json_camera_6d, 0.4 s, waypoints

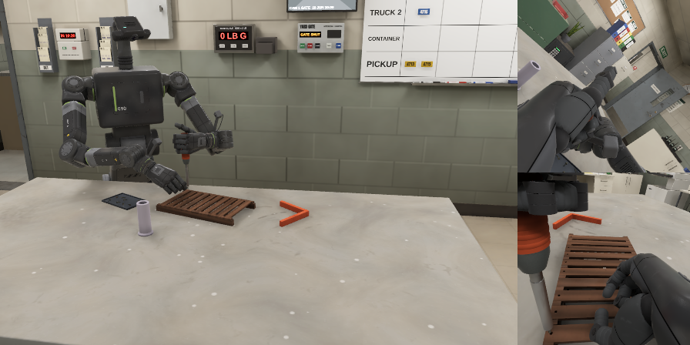R -280 67 1639, 53 70 48, 65 2 -76, 6, tips 17 32 106, 18 62 108, 7 43 74, -10 40 66, -21 39 60. L -334 -132 1654, -100 -7 3, 5 -23 97, 0, tips 67 -94 80, 22 -44 75, 5 -39 71, -11 -37 69, -29 -46 74. Base. Camera 618, -1 -95 -31
{"right": {"position": [-0.280, 0.067, 1.639], "rotation": [0.544, -0.715, 0.439, 0.648, 0.024, -0.762], "gripper": 0.006, "thumb": [0.017, 0.032, 0.106], "index": [0.018, 0.062, 0.108], "middle": [0.007, 0.043, 0.074], "ring": [-0.010, 0.040, 0.066], "little": [-0.021, 0.039, 0.060]}, "left": {"position": [-0.334, -0.132, 1.654], "rotation": [0.058, -0.971, -0.231, 0.049, -0.228, 0.972], "gripper": 0.000, "thumb": [0.067, -0.094, 0.080], "index": [0.022, -0.044, 0.075], "middle": [0.005, -0.039, 0.071], "ring": [-0.011, -0.037, 0.069], "little": [-0.029, -0.046, 0.074]}, "base": [0.000, 0.000, 0.000]}

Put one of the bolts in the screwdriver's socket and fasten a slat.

{"right": {"position": [-0.280, 0.067, 1.639], "rotation": [0.544, -0.715, 0.439, 0.648, 0.024, -0.761], "gripper": 0.006, "thumb": [0.017, 0.032, 0.106], "index": [0.018, 0.062, 0.108], "middle": [0.007, 0.043, 0.074], "ring": [-0.010, 0.041, 0.066], "little": [-0.021, 0.039, 0.060]}, "left": {"position": [-0.333, -0.127, 1.656], "rotation": [0.054, -0.972, -0.230, 0.050, -0.227, 0.973], "gripper": 0.000, "thumb": [0.065, -0.095, 0.080], "index": [0.022, -0.045, 0.070], "middle": [0.005, -0.041, 0.066], "ring": [-0.012, -0.038, 0.066], "little": [-0.029, -0.046, 0.073]}, "base": [0.000, 0.000, 0.000]}
